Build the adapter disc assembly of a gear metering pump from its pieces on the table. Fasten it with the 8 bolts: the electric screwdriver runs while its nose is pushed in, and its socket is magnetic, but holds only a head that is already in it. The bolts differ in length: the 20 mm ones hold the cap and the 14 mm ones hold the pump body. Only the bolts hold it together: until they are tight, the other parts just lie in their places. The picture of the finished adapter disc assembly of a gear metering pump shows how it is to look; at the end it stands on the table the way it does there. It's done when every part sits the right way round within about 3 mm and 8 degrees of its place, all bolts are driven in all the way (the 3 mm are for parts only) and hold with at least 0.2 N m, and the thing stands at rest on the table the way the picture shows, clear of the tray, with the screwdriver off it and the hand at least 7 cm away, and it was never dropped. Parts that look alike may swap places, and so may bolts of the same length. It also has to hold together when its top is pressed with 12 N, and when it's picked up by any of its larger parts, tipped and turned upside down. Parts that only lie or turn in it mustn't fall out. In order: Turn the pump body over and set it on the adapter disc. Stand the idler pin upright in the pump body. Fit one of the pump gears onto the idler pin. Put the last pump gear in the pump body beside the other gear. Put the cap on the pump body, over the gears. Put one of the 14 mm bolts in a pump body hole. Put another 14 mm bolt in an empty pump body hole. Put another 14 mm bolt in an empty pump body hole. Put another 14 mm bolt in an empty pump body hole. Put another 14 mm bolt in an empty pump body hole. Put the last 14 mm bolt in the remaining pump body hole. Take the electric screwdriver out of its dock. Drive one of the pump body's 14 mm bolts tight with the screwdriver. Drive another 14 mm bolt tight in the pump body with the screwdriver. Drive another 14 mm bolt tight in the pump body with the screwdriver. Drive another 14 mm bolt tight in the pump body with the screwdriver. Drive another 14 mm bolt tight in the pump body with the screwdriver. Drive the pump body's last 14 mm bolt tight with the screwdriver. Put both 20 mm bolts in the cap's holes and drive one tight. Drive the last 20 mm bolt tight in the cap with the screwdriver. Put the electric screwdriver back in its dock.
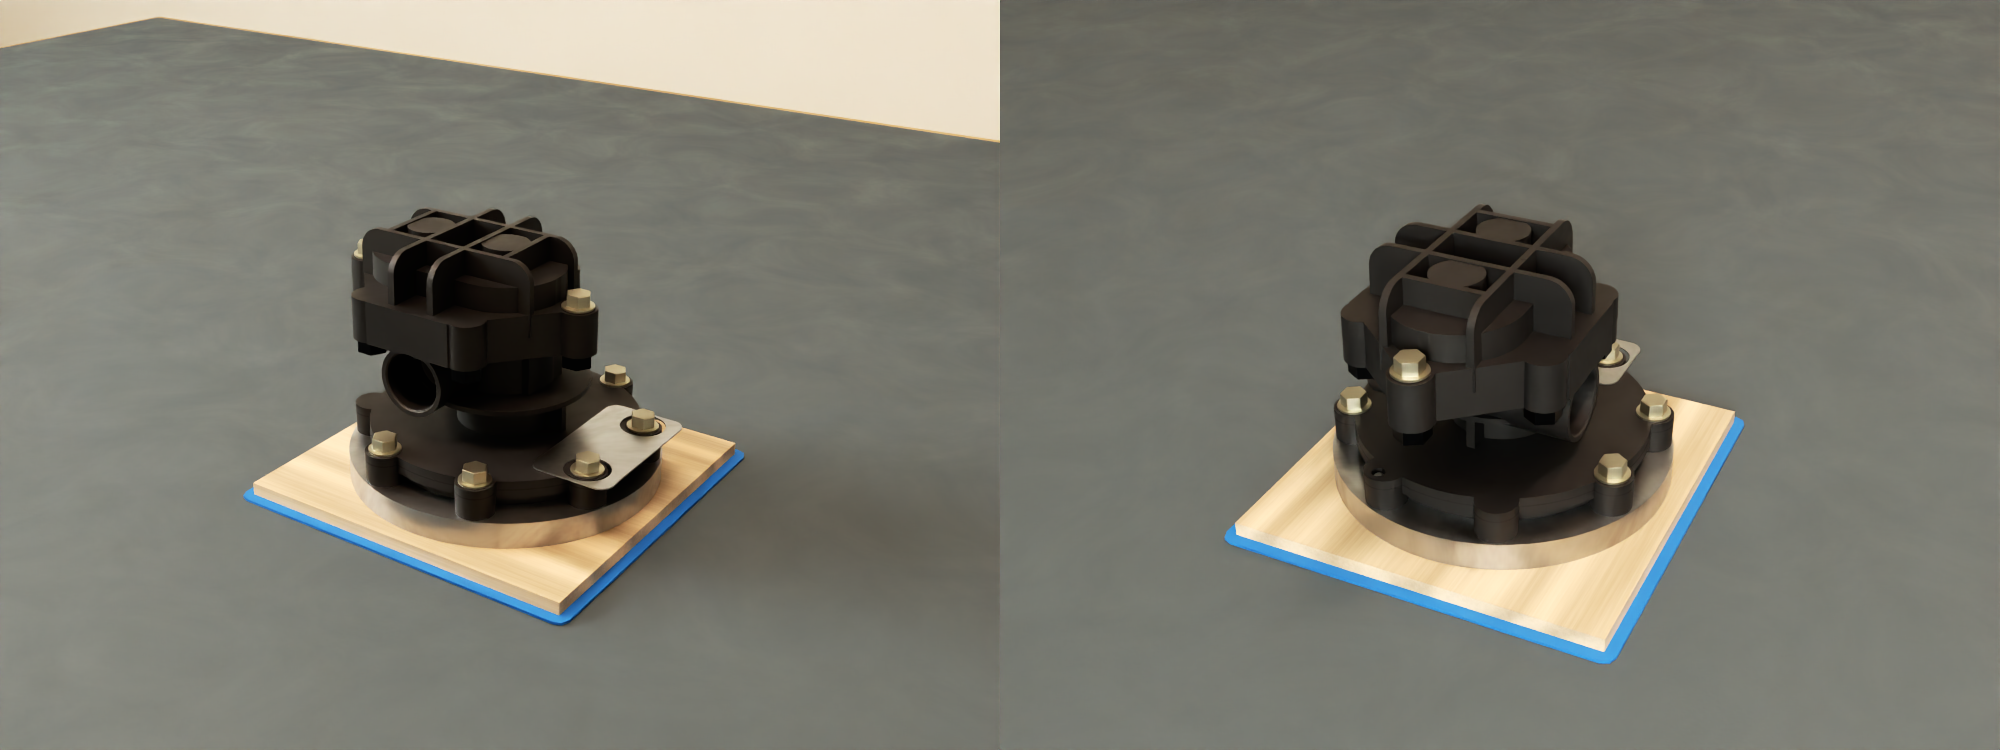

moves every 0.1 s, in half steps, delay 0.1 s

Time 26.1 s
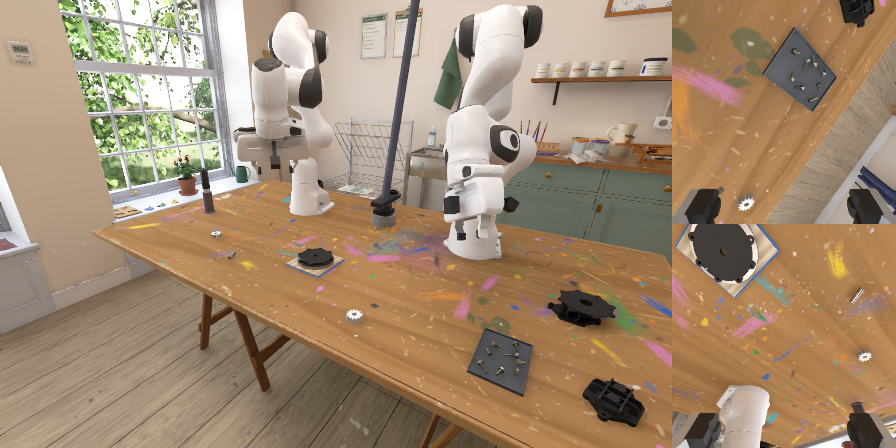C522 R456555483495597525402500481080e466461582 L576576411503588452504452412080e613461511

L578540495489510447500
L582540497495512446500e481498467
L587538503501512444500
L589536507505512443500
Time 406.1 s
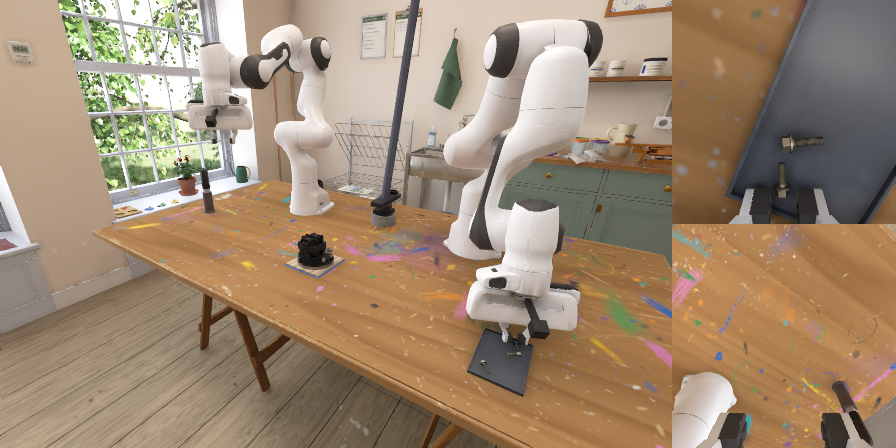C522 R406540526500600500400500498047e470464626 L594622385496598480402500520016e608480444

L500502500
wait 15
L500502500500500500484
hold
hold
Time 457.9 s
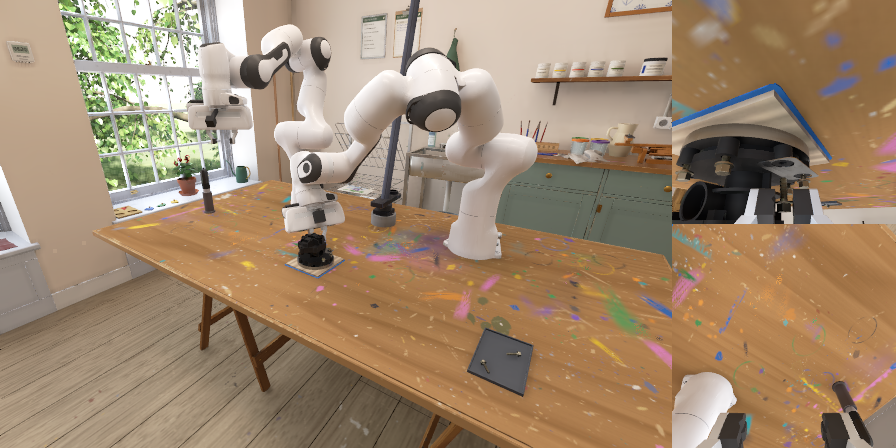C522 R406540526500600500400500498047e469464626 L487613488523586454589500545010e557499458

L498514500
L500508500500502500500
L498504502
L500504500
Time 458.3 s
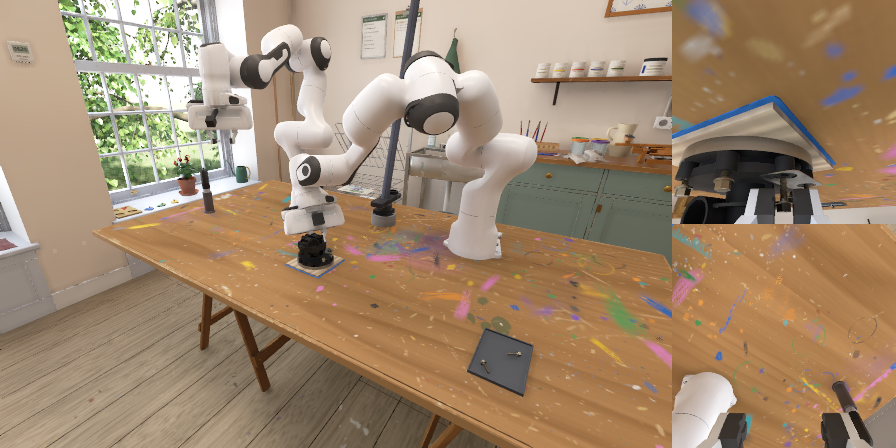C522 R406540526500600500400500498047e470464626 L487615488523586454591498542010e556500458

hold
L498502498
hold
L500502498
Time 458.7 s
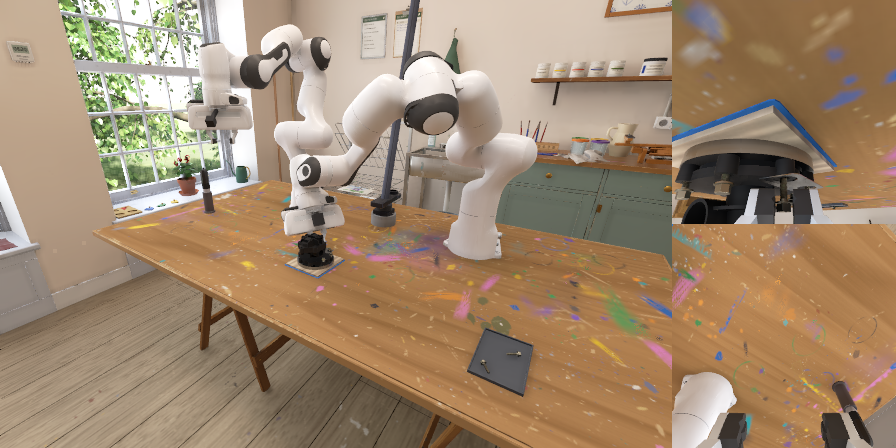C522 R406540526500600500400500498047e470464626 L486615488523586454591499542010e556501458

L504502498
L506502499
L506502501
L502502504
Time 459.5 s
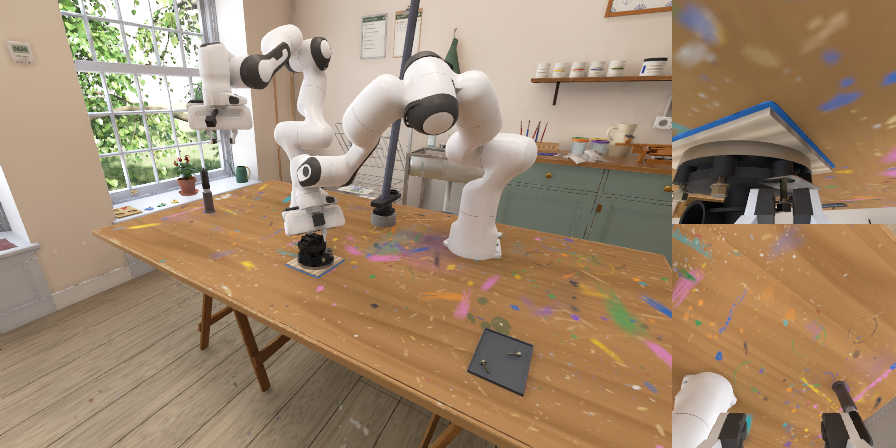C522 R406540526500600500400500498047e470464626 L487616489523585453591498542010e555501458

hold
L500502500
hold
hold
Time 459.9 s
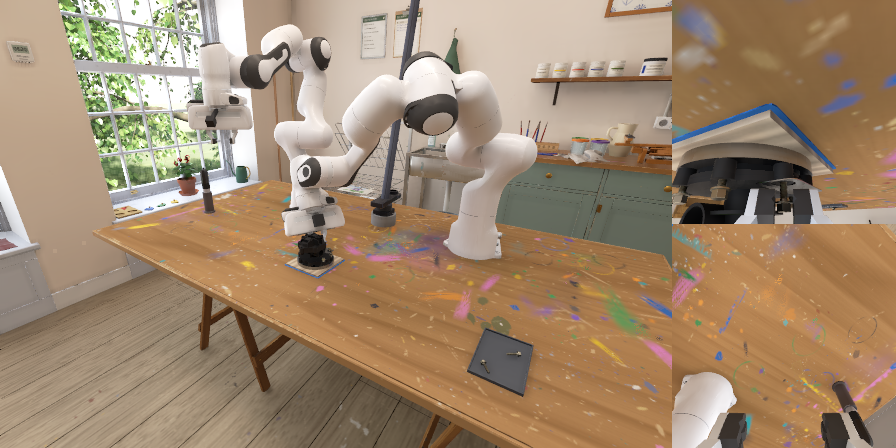C522 R406540526500600500400500498047e470464626 L487616489523586454591498542010e555501458

hold
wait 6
L500500500500500498515
L500500500500500498506
L500500500500500500500
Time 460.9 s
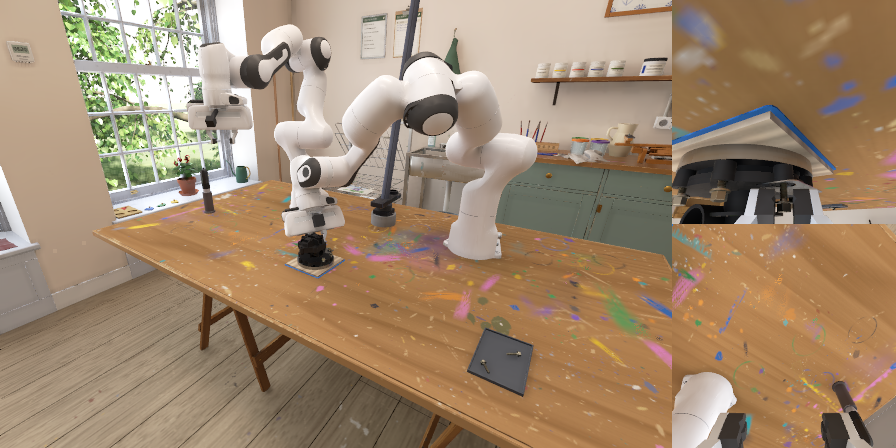C522 R406540526500600500400500498047e470464626 L487616489523585454591498542013e555501458

hold
hold
hold
hold
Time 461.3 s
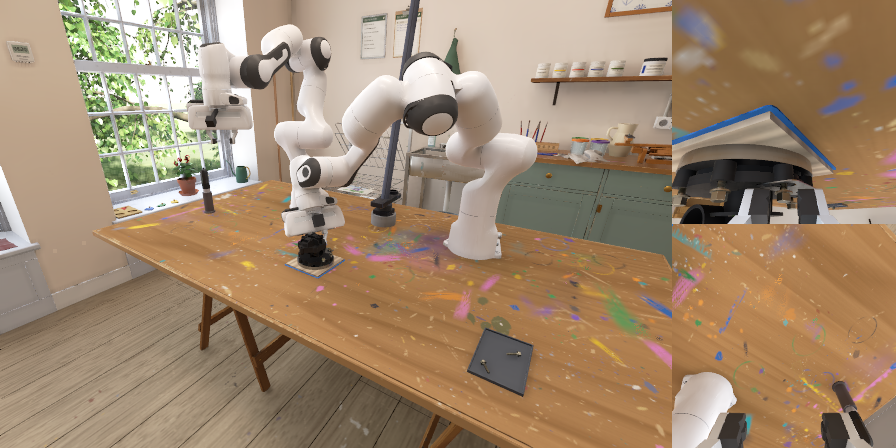C522 R406540526500600500400500498047e470464626 L487616489523585454591498542016e555501458

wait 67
R498500502500502500500 L500498500
R493506513498508502500 L496484504
R486512529498518504503 L493466511
R478520550496530504500 L487446515
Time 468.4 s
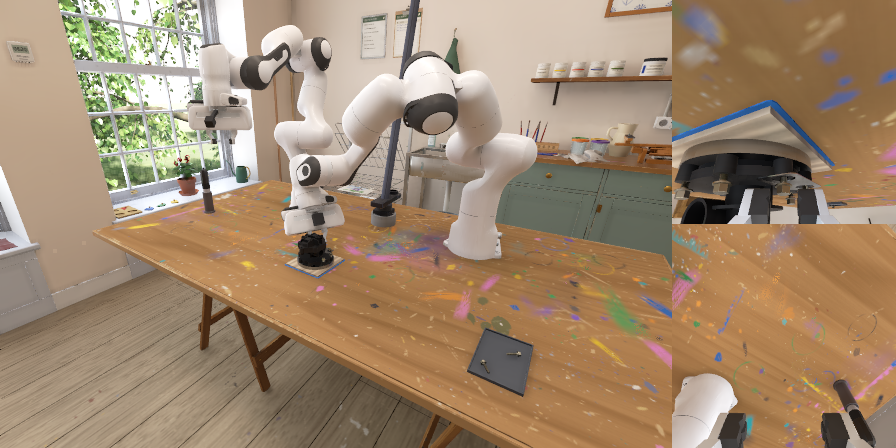C522 R405541528499600499400499502047e470465626 L487614489523585454591498542016e555501459

R472526567495540506500 L487434515498496502500e513474509
R465530579495548508500 L494426503493488507500
R461530582495552506500 L502430482487478511503
R455528582496554504500 L512448453481466516500
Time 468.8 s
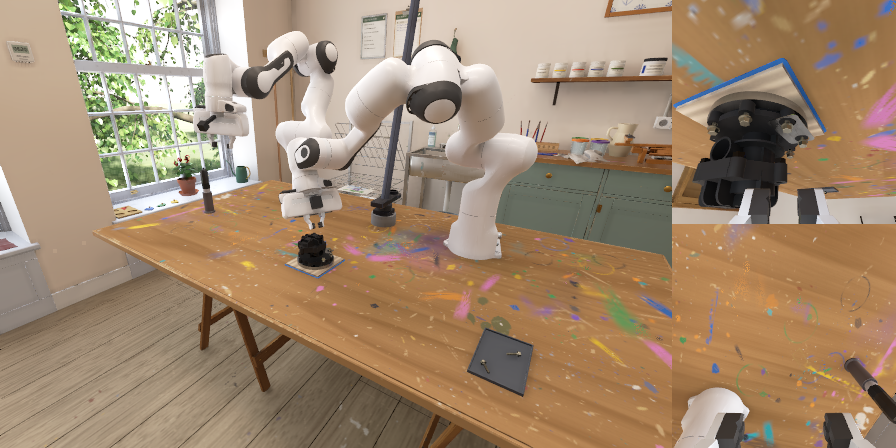C522 R399546542494600497406495532050e477468631 L485600491523585452588503547016e559494461

R451528582496554504500 L520468432477460518500
R447528583498554502500 L525482422476458522496
R443528583500554498500 L528488425474458524500
R437528582502554496500 L532496427476458526500
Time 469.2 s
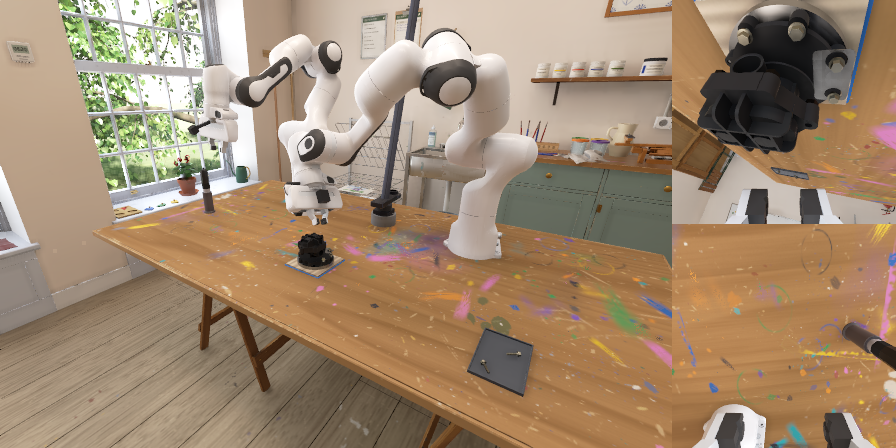C522 R388552559491600498426495567050e485469630 L489593477525580445569524568016e565486462

R432526578502554496500 L536502427476460526500
R430522576501554494500 L542502424476460528500
R428518576501554494500 L548502426478460528500e536476497
R428520576499554494500 L552504425478462530500
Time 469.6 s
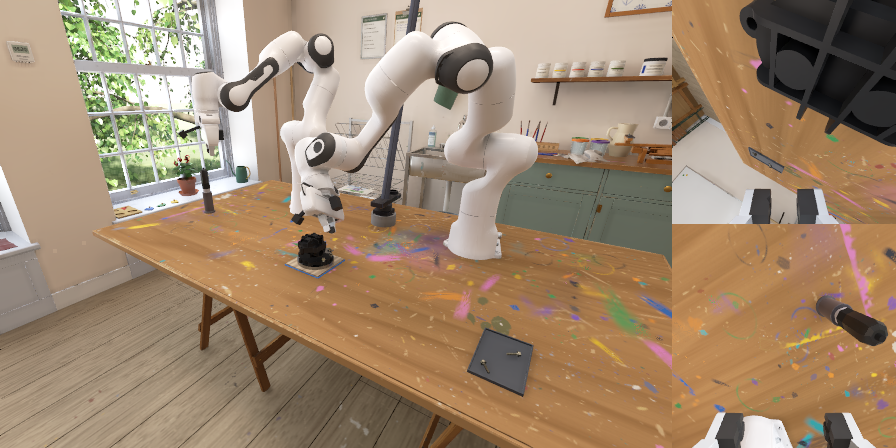C522 R374557576496600500458498591050e480464621 L497593461527575440539549578016e572481463

R434526572499550494500 L554510425479462532500
R447536557500540496500 L558512427481464534500
R461542537500530498500 L562514425483464534500
R478540520500516500500 L566512424483464536500
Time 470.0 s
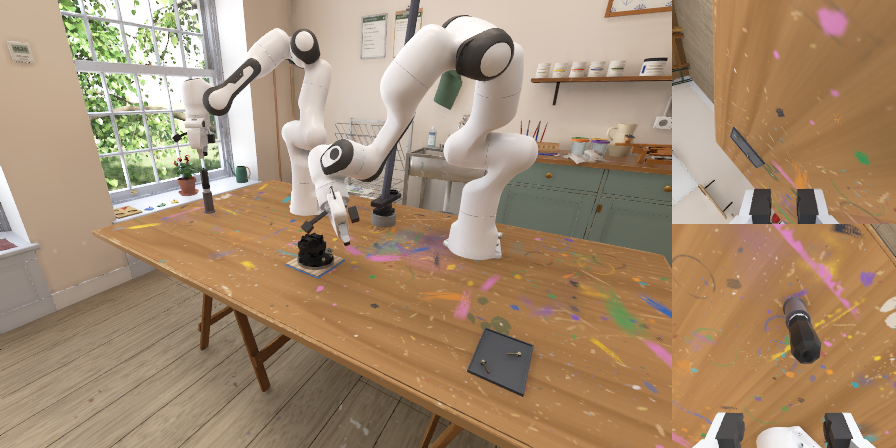C522 R361564589500600500490500599050e468461612 L509596446527572436503566575016e579476464

R491534507 L568510424483464536500
R498520498 L572512426485466537500
L574514427487466539500
L574514427487466539500e538486499
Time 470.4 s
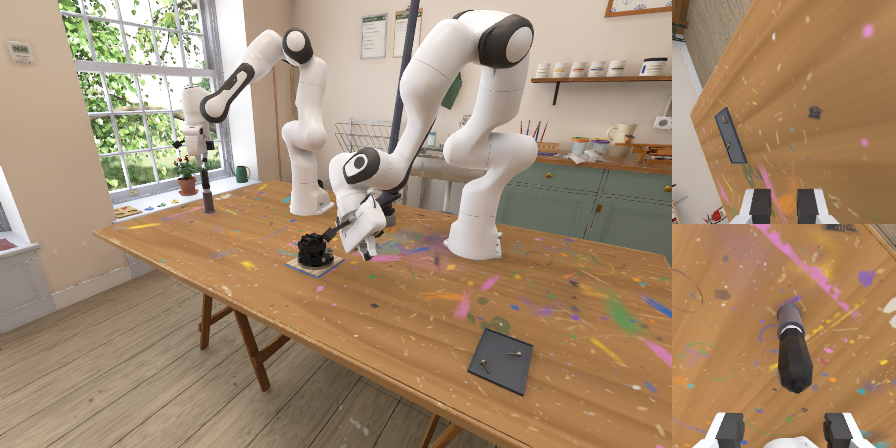C522 R359569591500600500494500600050e462460608 L524598430525571434465570563016e587471466

L572512426487466539500
L572510424487468541500
L572506422487468541500
L570506424489468541500
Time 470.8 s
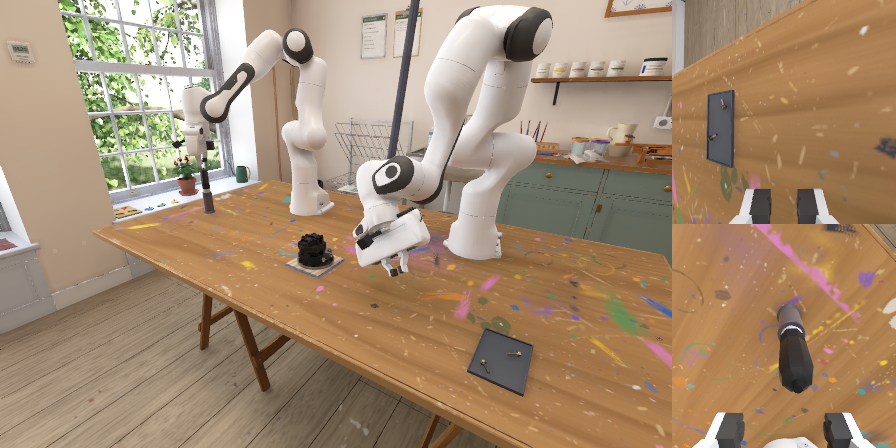C522 R359569591500600500494500600050e462460609 L539601414520572433432559543016e594469466

L566502424489468541500
L566500424491468541500
L566498422492468543500
L568498422492468543500
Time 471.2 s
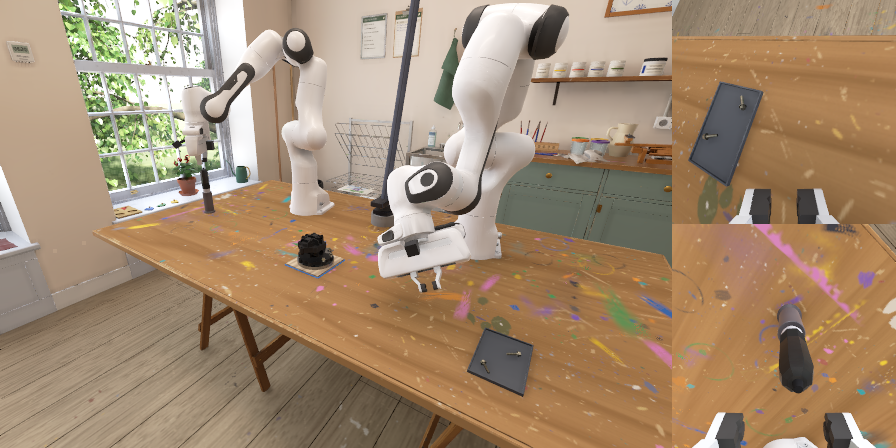C522 R359569591500600500494500600050e462460609 L554601398514572432409537520016e601468463

L568504424491468541500
L562516430493470537500e538518457
L553530437493476533500
L536544449496484522500
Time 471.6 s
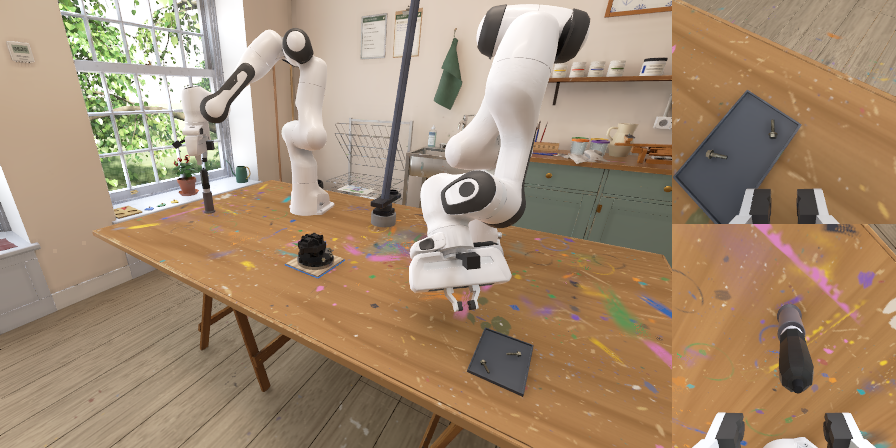C522 R359569591500600500494500600050e462460609 L567603383509571431400509497016e608470457

L521552464497490512500
L510546477
L503534486498500502500
L497518492
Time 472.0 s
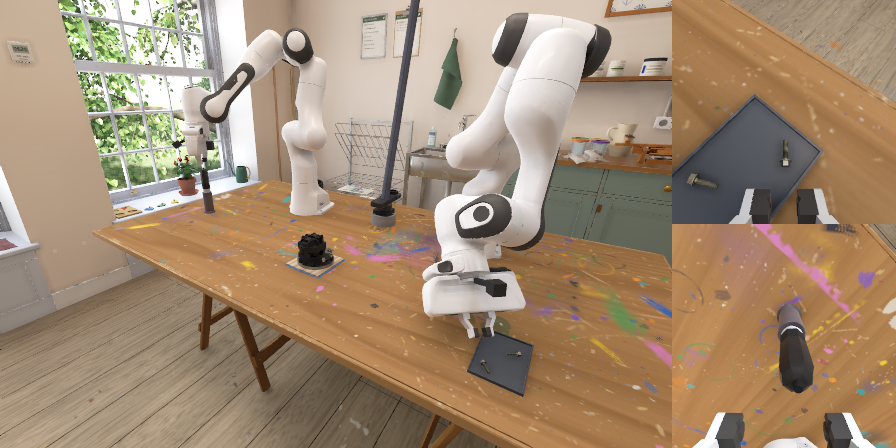C522 R359569591500600500494500600050e462460608 L571613376507571430400500490016e613478446

hold
hold
hold
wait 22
R498510504500498500500
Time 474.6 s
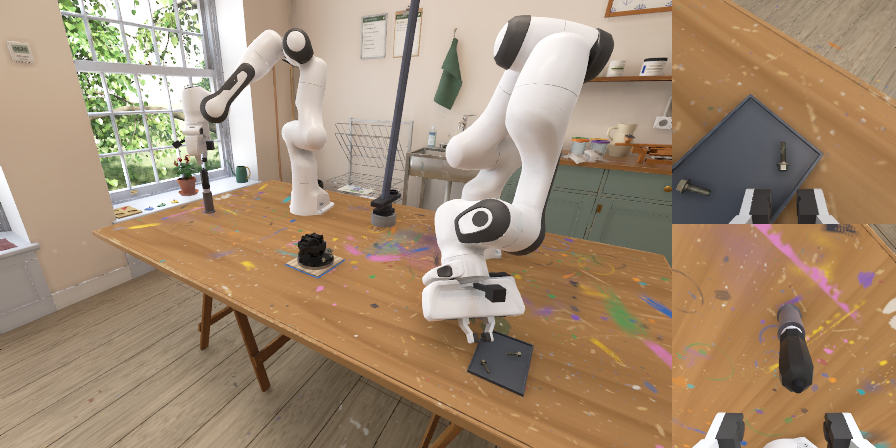C522 R359569591500600500494500600050e462460609 L571614375506571429400500491016e613480443

R497522510500496500500
R495536512500496500500
R493542513500496500500
R497544508
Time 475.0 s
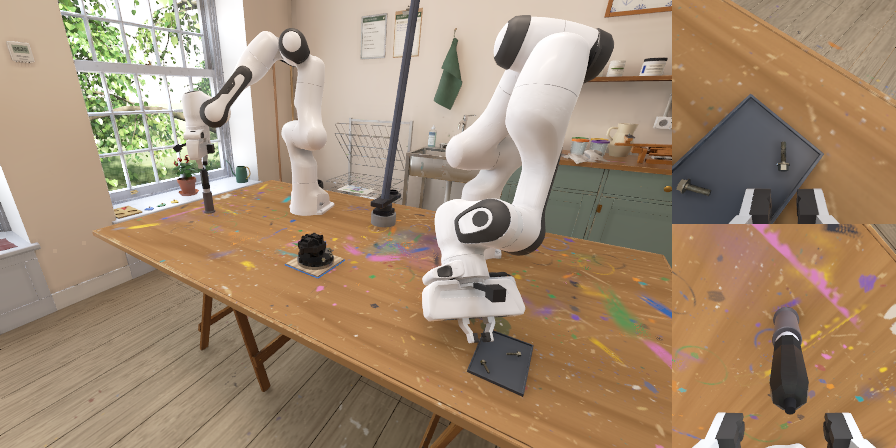C522 R359575593500600500491500600050e459460607 L571614375506571429400500491016e613480443

R500542504
R502538502
R502534502
R500520502
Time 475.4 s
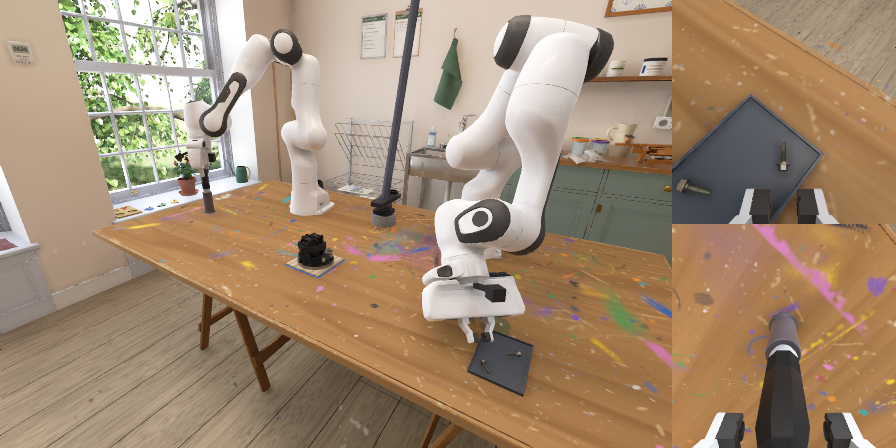C522 R359583594500600500491500600050e452461602 L571614375506571429400500491016e613480443

R500508500
hold
hold
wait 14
R500500500500498500460
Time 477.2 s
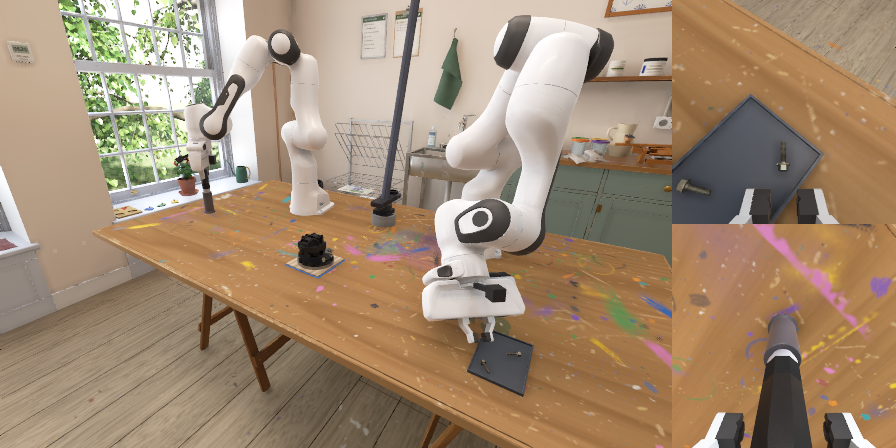C522 R359585594500600500491500600050e450461601 L571614375506571429400500491016e613480443

R500500500500498500460
R500500500500500500460
R500500500500500500461
hold
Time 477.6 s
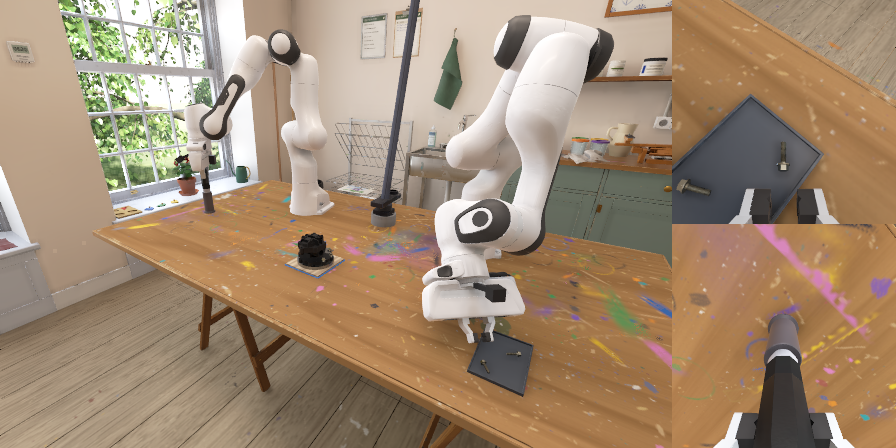C522 R359585594500600500490500599030e450461601 L571614375506571429400500491016e613480443

hold
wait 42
R500492500
R498476498
R498452498
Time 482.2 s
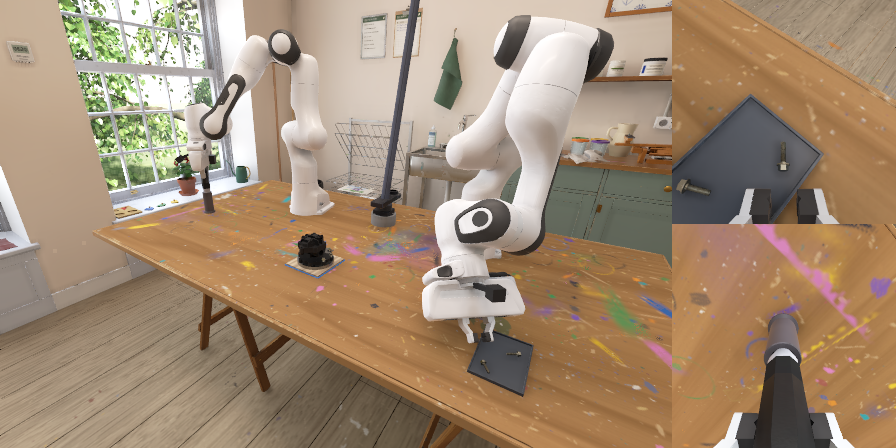C522 R359584594500600500490500599030e450461601 L571614375506571429400500491016e613480443

R498430500
R498418502
R500416502
R506420496
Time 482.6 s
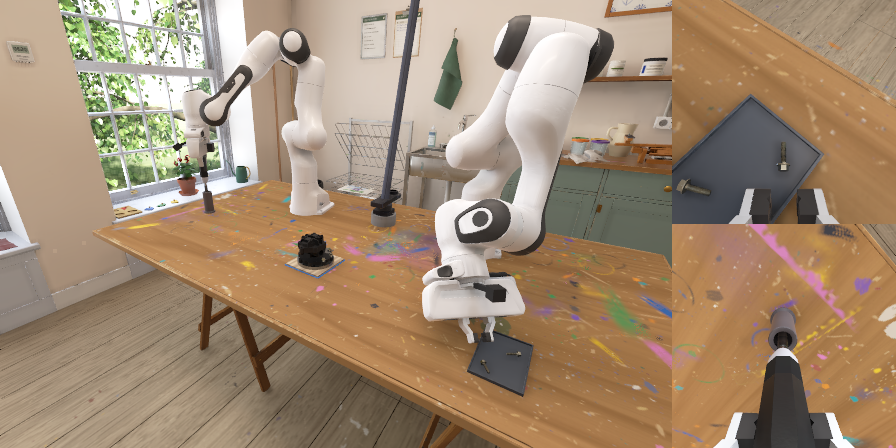C522 R358570594500600500490500599030e459460607 L571614375506571429400500491016e613480443

R515424485
R529438467
R549460444500498500500e551510532
R566484426500496500500
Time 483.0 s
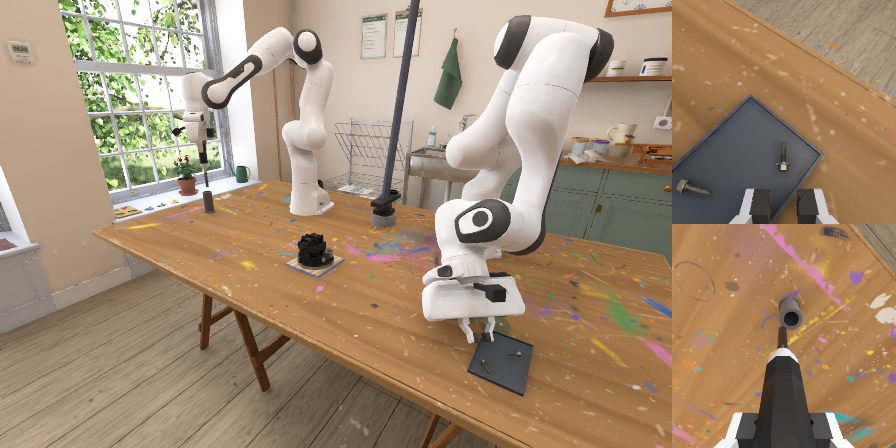C522 R363556589500600500490500600030e471461613 L571614375506571429400500491016e613480443

R575494419500494500500
R577498419500494498500
R578498421498494498500
R578498421
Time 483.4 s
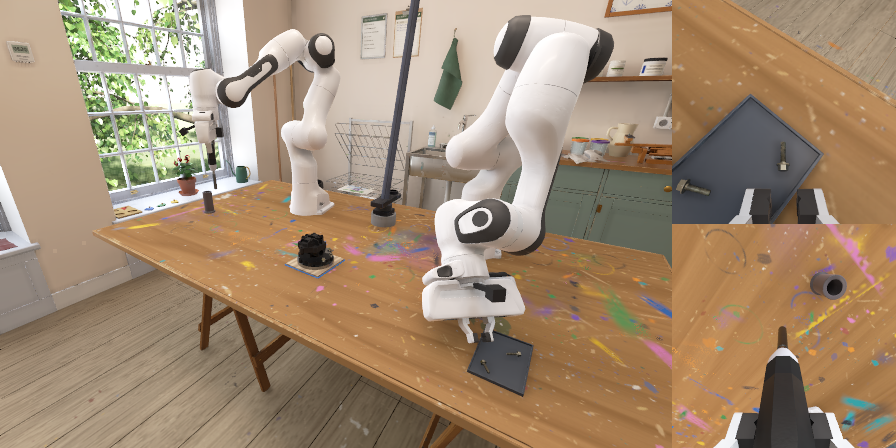C522 R376555575499600501487499599030e481464619 L571614375506571429400500491016e613480443

R578498421498496500500
R577500419500494498500
R575500419500494498500
R575500417498494498500
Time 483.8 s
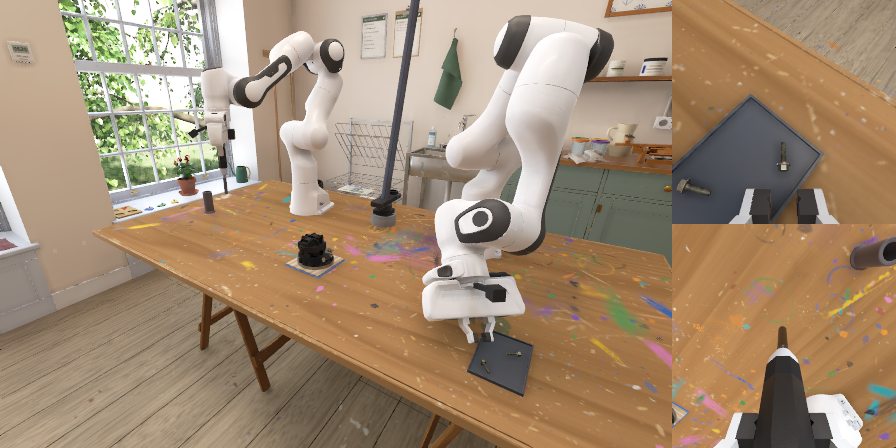C522 R395555556499600501483499599030e487466623 L571614375506571429400500491016e613480443

R577500417
R579500419498496498500
R582498421500494498500
R579498419500494498500
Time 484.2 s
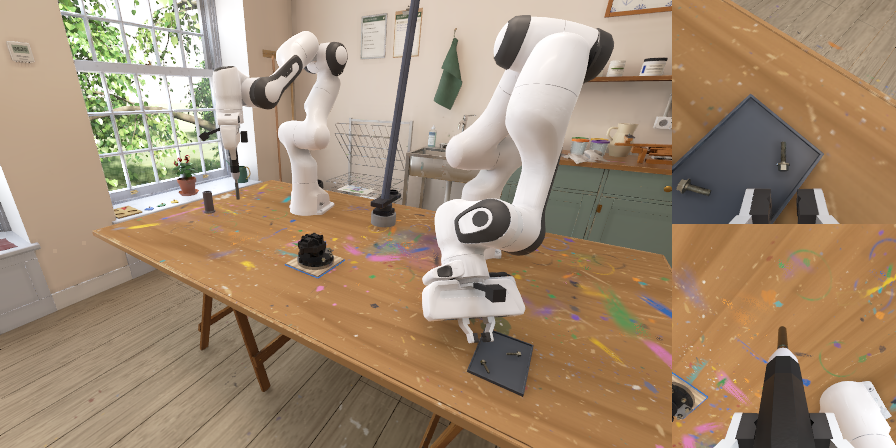C522 R411555539499600500481499598030e487467625 L571614375506571429400500491016e613480443

R577498415498494498500
R575498415
R575500417498496498500
R577502417500494500500
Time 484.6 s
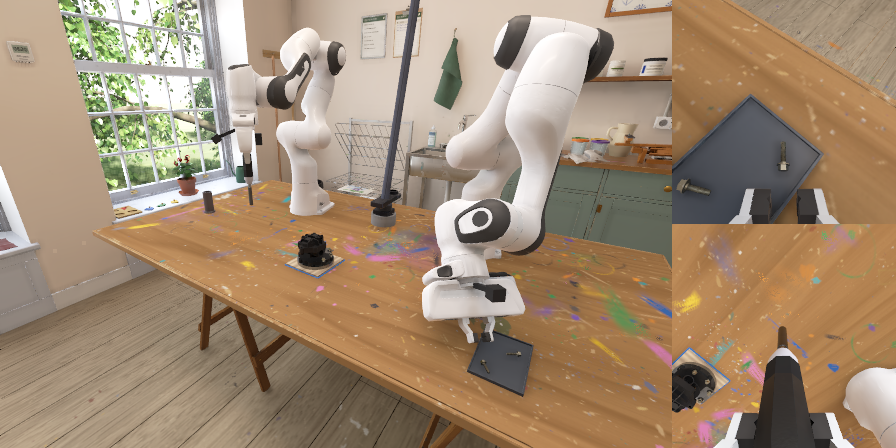C522 R427555522499600500478499598030e484465622 L571614375506571429400500491016e613480443

R579502417500494500500
R579500417498494498500
R577498417
R577498415498496498500
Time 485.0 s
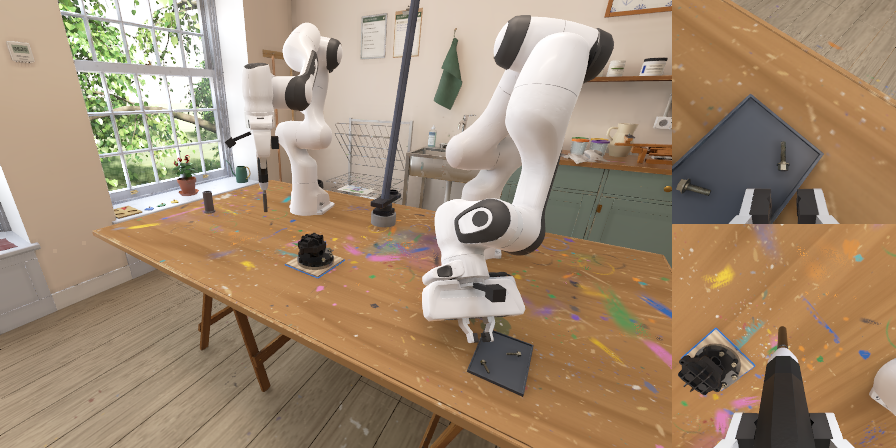C522 R444555505499600500474499597030e479462613 L571614375506571429400500491016e613480443

R577498415498494498500
R575502419
R574508423498496498500
R567520434500496500500
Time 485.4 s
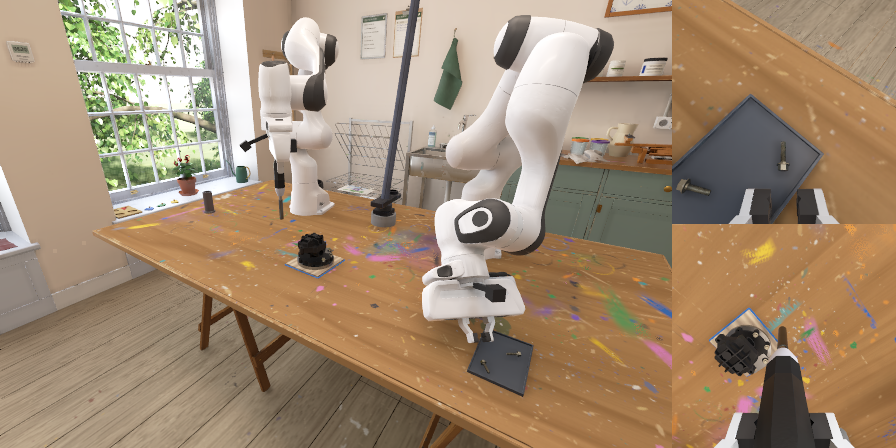C522 R459556489499600500472500596030e475460601 L571614375506571429400500491016e613480443

R550538452
R534554471498498498500
R519566486
R511562493
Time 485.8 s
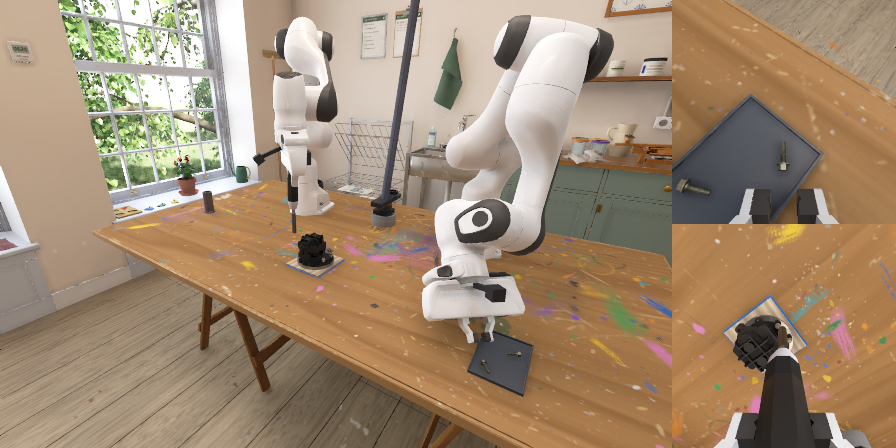C522 R469564480499600500470500595030e471460588 L571614375506571429400500491016e613480443

R508552497
R506532497
R504516500
hold
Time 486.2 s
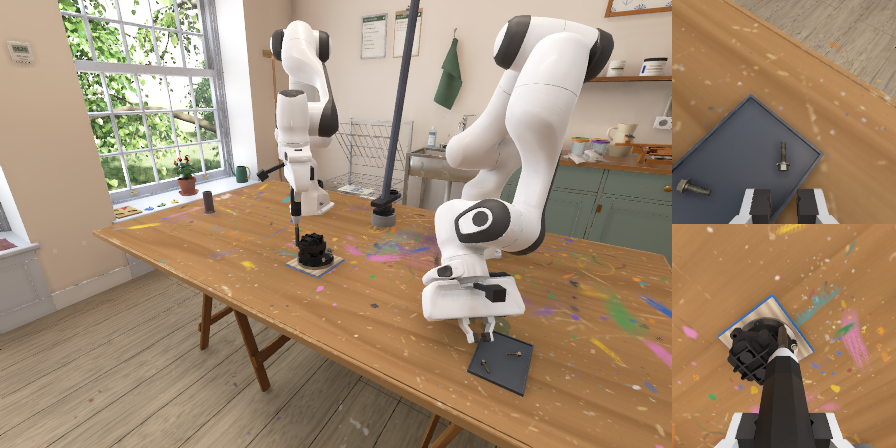C522 R471574479500600500470500595030e469461581 L571614375506571429400500491016e613480443

hold
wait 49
R500500500
R502504498
R506508497502500500500
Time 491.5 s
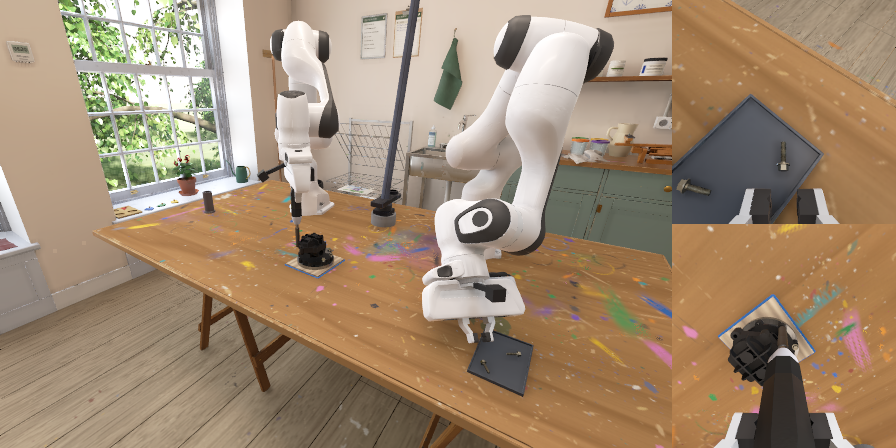C522 R471574479500600500470500595030e468461581 L571614375506571429400500491016e613480443

R508508499
R506508499
R504508498
R504508498
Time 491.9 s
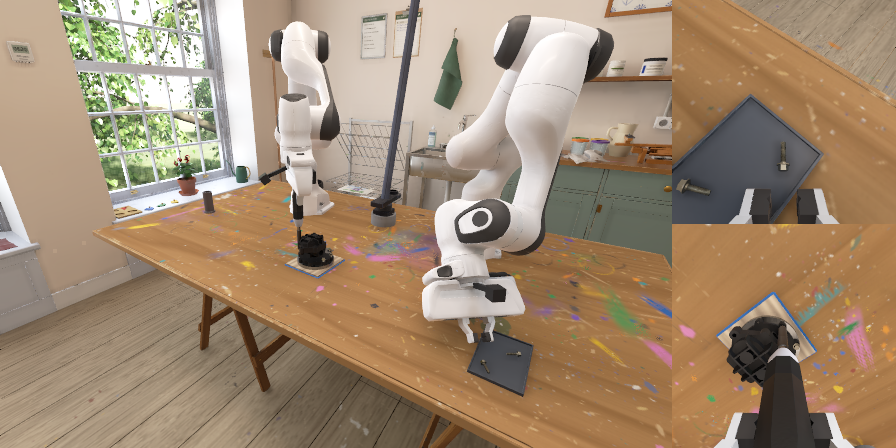C522 R472576479500600500470499595030e468462579 L571614375506571429400500491016e613480443

R504506498
R502506500
R500508500
R500508500
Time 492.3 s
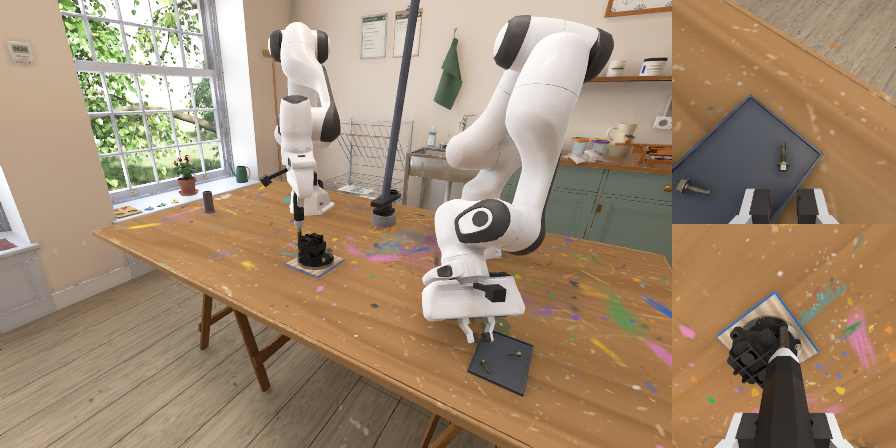C522 R473577479499600500470500595030e467462578 L571614375506571429400500491016e613480443

R500508502502500500500
hold
R498508502
hold
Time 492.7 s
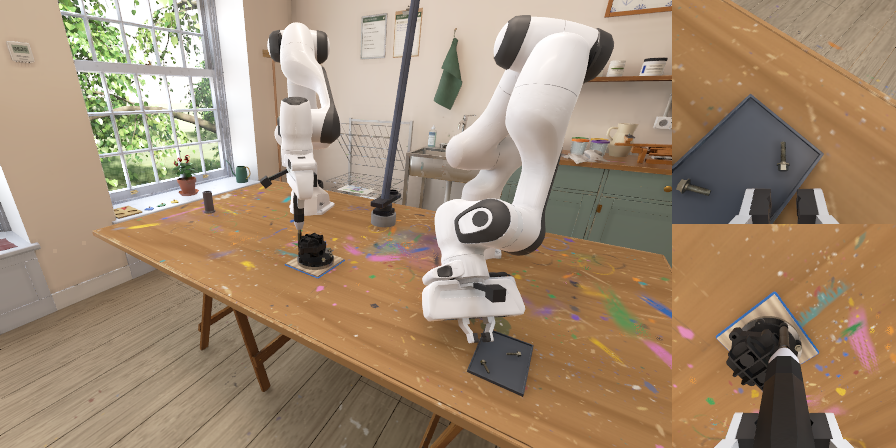C522 R473578478500600501470499595030e467462577 L571614375506571429400500491016e613480443

hold
R498506502
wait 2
R500508504
hold
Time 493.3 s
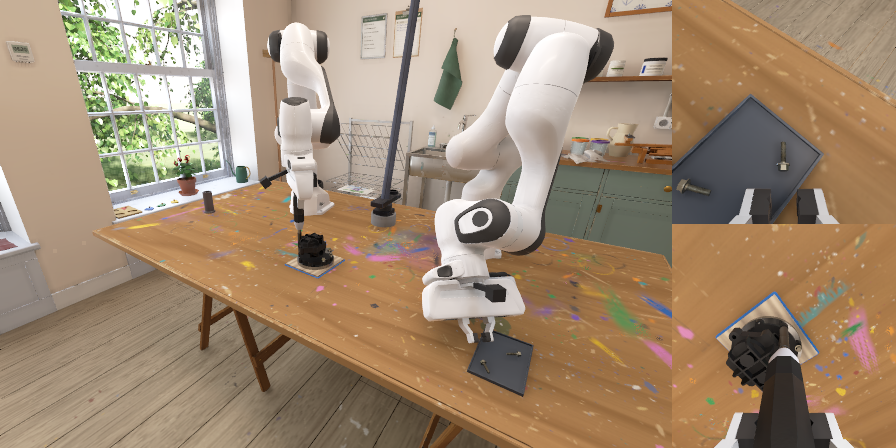C522 R473578478500600501470499595030e467462577 L571614375506571429400500491016e613480443

R500508504
R498508504
hold
R498510504
